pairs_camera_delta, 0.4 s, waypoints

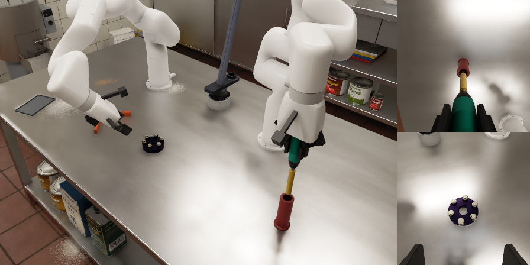R -263 -32 1270, 59 44 68, 43 53 -72, 89. L 243 35 912, 3 79 62, -73 -41 55, 32. Camera 861, 0 -81 -59

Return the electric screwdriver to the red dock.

R: position x=+0 y=+0 z=+0 | L: position x=-1 y=+55 z=+38 rotation rx=+0.0 ry=-0.3 rz=-0.3 grip=-32
